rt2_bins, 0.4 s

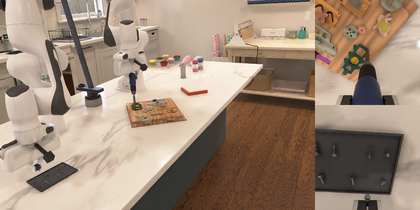R 351 -661 50, 0 0 -100, -7 -100 0, 2. L 317 -16 198, 1 0 -100, -20 -98 0, 35. Camera 1167 -1151 567, -50 80 -35, 86 51 -6

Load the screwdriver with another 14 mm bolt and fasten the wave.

0 128 128 128 128 128 128 255 128 128 139 128 128 128 177
